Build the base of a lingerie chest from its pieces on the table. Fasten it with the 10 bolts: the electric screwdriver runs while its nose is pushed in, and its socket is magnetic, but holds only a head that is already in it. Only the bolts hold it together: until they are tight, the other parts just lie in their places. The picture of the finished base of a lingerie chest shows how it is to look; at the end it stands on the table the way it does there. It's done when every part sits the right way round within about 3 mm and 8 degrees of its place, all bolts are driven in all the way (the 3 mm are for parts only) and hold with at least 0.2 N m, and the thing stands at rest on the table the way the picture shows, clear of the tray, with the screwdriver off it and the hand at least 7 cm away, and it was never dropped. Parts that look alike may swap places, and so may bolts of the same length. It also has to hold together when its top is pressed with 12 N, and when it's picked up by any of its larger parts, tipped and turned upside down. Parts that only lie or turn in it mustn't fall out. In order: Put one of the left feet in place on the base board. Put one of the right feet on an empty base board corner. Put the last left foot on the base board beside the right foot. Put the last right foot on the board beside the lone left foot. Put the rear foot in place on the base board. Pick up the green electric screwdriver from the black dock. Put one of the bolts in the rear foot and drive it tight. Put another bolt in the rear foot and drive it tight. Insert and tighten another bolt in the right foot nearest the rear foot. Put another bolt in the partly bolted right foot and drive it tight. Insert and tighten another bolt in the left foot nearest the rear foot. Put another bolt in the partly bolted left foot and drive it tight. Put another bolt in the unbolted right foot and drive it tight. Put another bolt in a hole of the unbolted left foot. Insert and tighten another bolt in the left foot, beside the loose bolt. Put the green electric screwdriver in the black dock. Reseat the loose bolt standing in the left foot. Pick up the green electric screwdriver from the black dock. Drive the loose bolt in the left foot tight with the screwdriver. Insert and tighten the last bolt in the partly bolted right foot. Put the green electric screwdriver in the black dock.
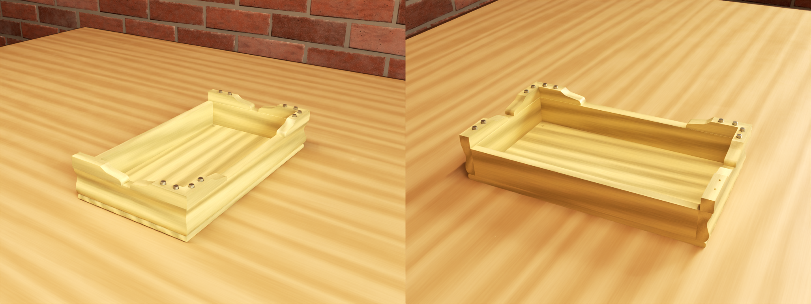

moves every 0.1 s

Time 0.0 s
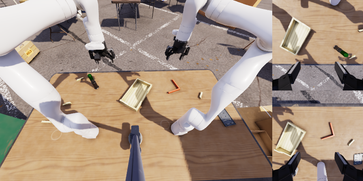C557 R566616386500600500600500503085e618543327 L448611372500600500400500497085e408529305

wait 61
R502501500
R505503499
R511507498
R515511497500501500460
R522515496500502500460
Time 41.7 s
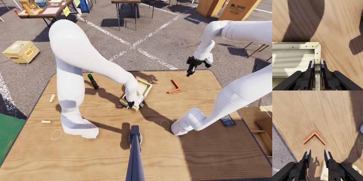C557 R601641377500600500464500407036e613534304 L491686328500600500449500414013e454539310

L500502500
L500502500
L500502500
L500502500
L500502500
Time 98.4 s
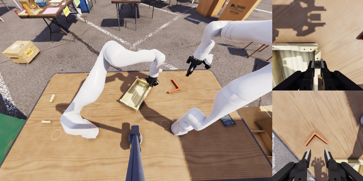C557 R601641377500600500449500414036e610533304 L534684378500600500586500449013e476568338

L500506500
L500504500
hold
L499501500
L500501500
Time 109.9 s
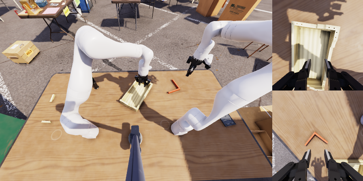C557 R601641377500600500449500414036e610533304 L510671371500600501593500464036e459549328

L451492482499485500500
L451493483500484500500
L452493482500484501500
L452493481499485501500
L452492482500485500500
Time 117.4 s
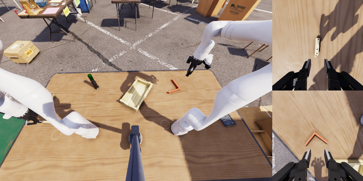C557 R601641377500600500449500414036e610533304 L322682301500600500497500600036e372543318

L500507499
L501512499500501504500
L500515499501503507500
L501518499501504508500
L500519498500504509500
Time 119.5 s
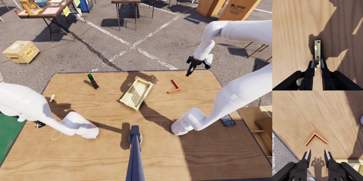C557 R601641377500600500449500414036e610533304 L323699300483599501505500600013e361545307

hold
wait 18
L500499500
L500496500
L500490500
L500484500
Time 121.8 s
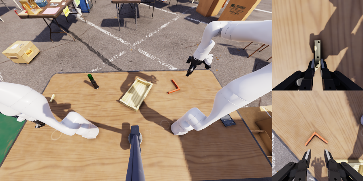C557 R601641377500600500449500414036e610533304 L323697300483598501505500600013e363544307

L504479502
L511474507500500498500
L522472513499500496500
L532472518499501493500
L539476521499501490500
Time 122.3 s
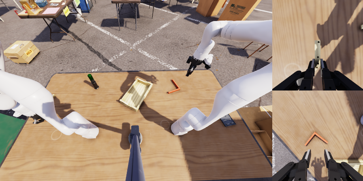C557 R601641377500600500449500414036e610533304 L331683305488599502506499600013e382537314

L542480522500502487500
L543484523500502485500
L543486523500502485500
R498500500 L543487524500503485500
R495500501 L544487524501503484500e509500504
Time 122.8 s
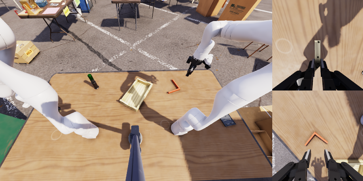C557 R601641377500600500449500414036e610533304 L353674316511599502509497600013e395534315

R490500501500501501500 L544487524501502484500
R485500502500504503500 L544487524502502484500
R480500502500507505496 L545486524502502485500
R477500502499512508500 L544485524502502485500
R474500502498516511500 L544486525502502484500
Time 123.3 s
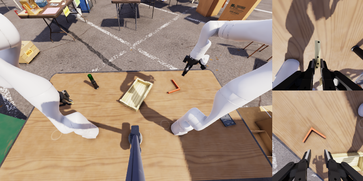C557 R592641378493600500440496420032e609533305 L377667329536593503511492599013e399533315

R471500503497521514500 L543487525502502484500
R468500504496523516500 L544487525502502484500
R469500504494524516500 L544486524503502485500
R469500503493524517500 L544486523503502485500
R468499503492523517500 L544486524503502485500
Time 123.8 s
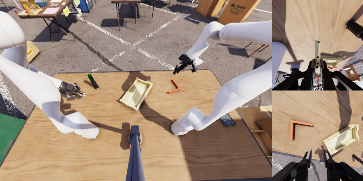C557 R576641380467594499418471451032e613534308 L399659341560580504512486598013e399535319

R469500503490523517500 L544487525502502484500e499508519
R469499504489522517500 L545486525502501484500
R469499504487521517500e518510512 L545485524503501484500
R469499504486520517500 L544485524504501485500
R469500503485520517500 L543485524503501485500
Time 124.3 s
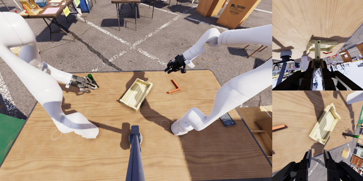C557 R560640382440580499420440494032e620539314 L422651353579562505511479597013e400538327

R469499503484519517500 L543485524503501484500
R469499504483518517500 L543486524503500484500
R470499503482516517500 L544486524503500485500
R469499503481515516500 L544486524503500485500
R469499503480514516500 L542486524504500485500
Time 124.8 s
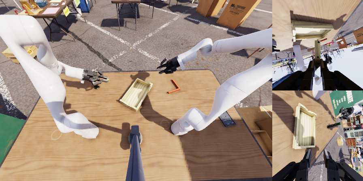C557 R543640383419559499445426539032e627546324 L445644366592539505507473596013e400544337

R469498503479514517500 L542486524503500485500e505517526
R470498503479512517500 L543486524503500485500
R469499503478511517500 L544486523503499485500
R469500502477509517500e519535531 L545487523503499487500
R469500502477508516500 L544488522502499490500
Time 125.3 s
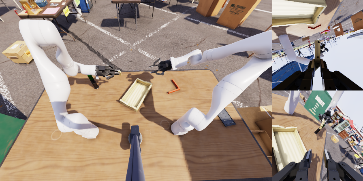C557 R527639385405532499479438575032e636560338 L468636378599515505500467594013e405552349

R469499503477506516500 L540491518501499493500
R469499502479505515500 L534494514
R469500503483504512500 L528497509
R470500502489502508500 L521499505
R474500501494501504500 L514501503
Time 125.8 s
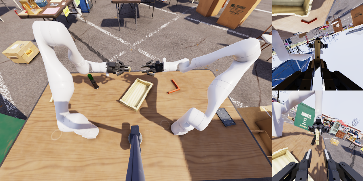C557 R511639387400509500496464593032e638578355 L485633384600508505498466594013e412553351

R480501500 L509501501
R485501499e497508508 L505501500
R491500500 L503500500
R495499499
R498500499
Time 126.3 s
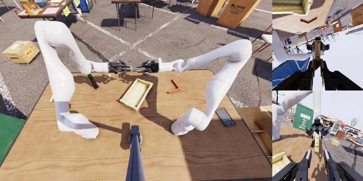C557 R504639387400508500497466594032e636581359 L487633384599508506498466594013e414553351

hold
hold
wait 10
R499500500
R496500500
R493500500
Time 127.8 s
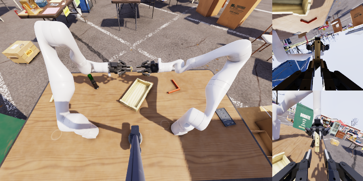C557 R503639387400508500497466594032e636581359 L487633384599508506497466594013e414553351

R488501500
R485502500
R484502498499500501500
R487501499
R490501500
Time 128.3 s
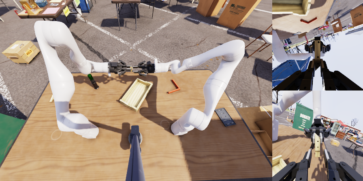C557 R496640387400508500498466594032e632584364 L487633384599508506497466594013e414553351

R492500500
R495501500
R497501500
R498500500
R498499500
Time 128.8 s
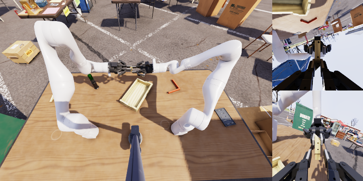C557 R493640387400507500498466594032e631585365 L487633384599508506497466594013e414553351

hold
R499500500
R500500500500500500468
hold
R500500500
hold
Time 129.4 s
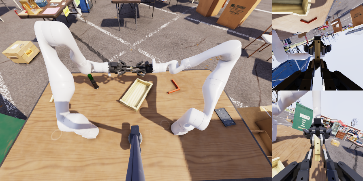C557 R493640387400507500498466594016e631585365 L487633384599508506497466594013e414553351

hold
L500500500
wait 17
L500500500500500500521
hold
hold
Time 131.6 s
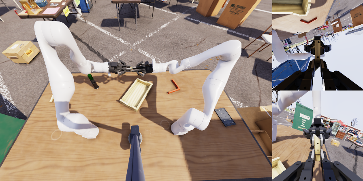C557 R493640387400507500498466594013e631585365 L487633384599508506497466594013e414553351

hold
hold
hold
L499500500
L495500500
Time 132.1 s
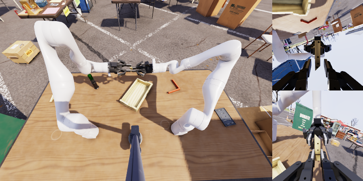C557 R493640387400507500498466594013e631585365 L487633384599508506498466594034e414553351

L490499500
L484499499
R501500500 L478498498500500501505
R504500500 L471499497500500505500e492492490
R508500499500500499500 L467500496500501510500
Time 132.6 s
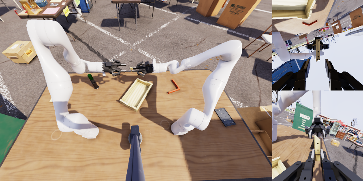C557 R494640387400507500498466594013e631585365 L478633383599511506498466594040e410552349

R512502495 L464502495499501517496
R513506489502500496500 L461503495499500522500
R512511483504500492500 L461504495499500525500
R508513478506499486500 L460505495498501526500
R506516475508498481500 L460505494498501526500
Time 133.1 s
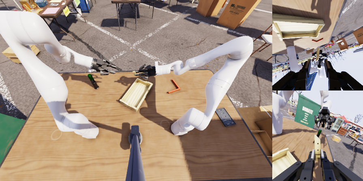C557 R500645379402522501492461592013e633576358 L455635380586550505512471595036e411539330

R504517472510496478500 L459505493498500526500
R504519471510495476500 L460505493498500526500
R504519472510495476500 L460504494499501526500
R504518472509494476500 L461505493499501526500
R504518472509494476500 L461505493498501526500
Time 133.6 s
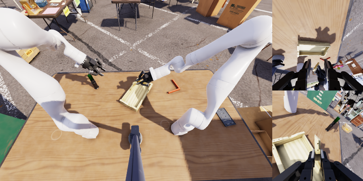C557 R502654365417556500469454583013e612548341 L436637376560580504522479595036e415531313

R504517473508493477500 L462504494498500525500
R504516475507493478500 L463504495499500523500
R504513479505493481500 L468503495499501520500
R503510482504494483500 L472503495499501518500
R503510484504494484500 L475502496499500517500
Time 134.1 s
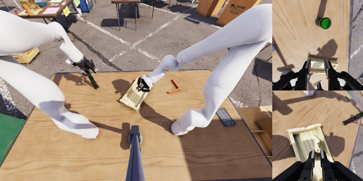C557 R504662352445583499442462572013e586534323 L417639373524597502528492596036e418529304

R503510483504494485500 L478502497499500515500
R503510483503494486500 L482502498499501512500
R502509484502495486500 L484502497499501510500
R502510484502495486500 L484502497499500509500
R502511484502494486500 L486501498500500507500
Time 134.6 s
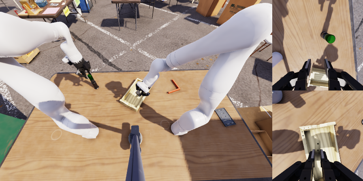C557 R505667345464593499429473565013e571531314 L408640372506600500529498596036e419529301

R503512483502493485500 L487501499500500505500
R503513483502493485500 L488501498500500504500
R503516483501493484500 L489502498
R503518482501493483500 L491501498
R503519485501494486500 L494501499499500501500
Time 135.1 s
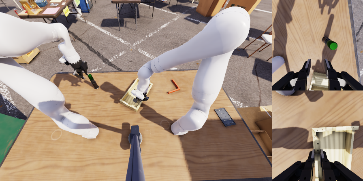C557 R506675335493600499416495554013e556533313 L402641371501600500529500596036e419528301

R503520487500495491500 L497501499
R502520491500498495500
R501517494500499498500
R500513498
R500510499
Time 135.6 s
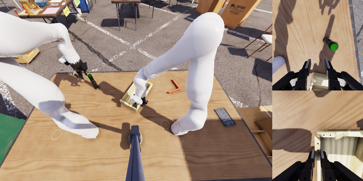C557 R507683332500600499414500551013e546537315 L401641370500600499529501596036e419529302

R500507500
R500505499
R500503500
R500502500
hold
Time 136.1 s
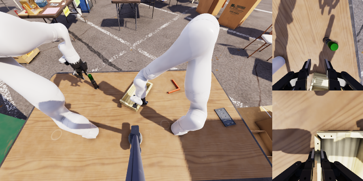C557 R507685332499600499414500551013e544538317 L401641370500600499529501596036e419529302

hold
R500500500
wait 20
R499501500
R498502499
R498502499
R498501499
R498501499
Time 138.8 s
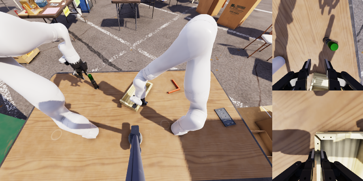C557 R506686332499600499414500551013e543538317 L401641370500600499529501596036e419529302

hold
R499501500
hold
R500501500
R500501499
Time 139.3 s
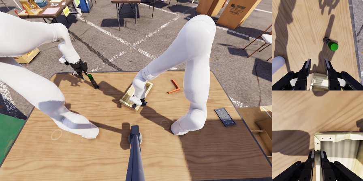C557 R505686332499600499414500551013e542538317 L401641370500600499529501596036e419529302

R500502499
R500502500
R500503500
hold
R500503500
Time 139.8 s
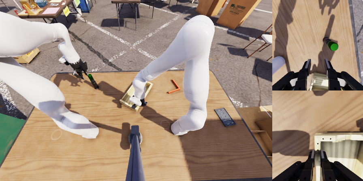C557 R505687332500600499414500551013e541539317 L401641370500600499529501596036e419529302

hold
hold
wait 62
R500502500500500500514
R500502500500500500511
hold
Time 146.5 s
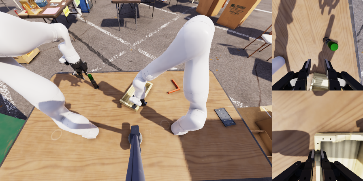C557 R505687332499600499414500551021e541539317 L401641370500600499529501596036e419529302

hold
hold
R500500500
R500499500 L499500500
R500495500 L496501500
R500490500 L491503499
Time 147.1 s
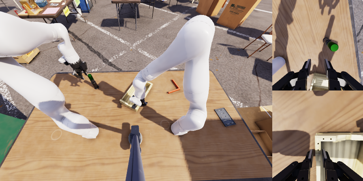C557 R505686332499600499414500551024e541539317 L400641370500600499529501596036e419529302

R500485501 L485506497500502500500
R504480502500500500512 L479508495501504500500
R511474506 L473510494501507500500
R521472510 L468512493500510500500
R530473514 L463514492500513500500
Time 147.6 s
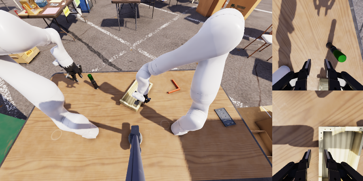C557 R510676334499600500414499551036e553533311 L389646368500600500538500592036e417529305

R537476517 L460514491500516500500e481502509
R542479519 L458514491500517500500e473502507
R544481521 L457515491500517500500e470503506
R546483522 L456515491501517500500e468504505
R547485522 L456515491501518500500e465505503
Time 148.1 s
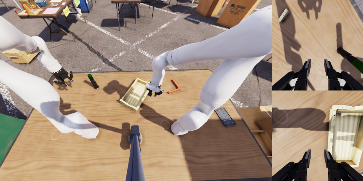C557 R532664344499600499414499551036e570528304 L367654364500600500564500576036e403531309

R547485522 L456516490500518500500e462506501
R546485523 L455517490500518500500e460508499
R547484523 L455516490501518500500e459509496
R547484523 L455516489501518500500
R547483523 L455516490501517500500
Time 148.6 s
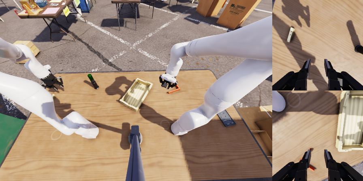C557 R557656356499600499414499551036e577527298 L343662359500600500586500550036e383536310

R547484522 L456517489500517500500
R547485522 L456516490500518501500e466514499
R547485523 L456516490500518501500
R547485523500500499500 L456517489500518500500
R545484523 L457518490500517500500
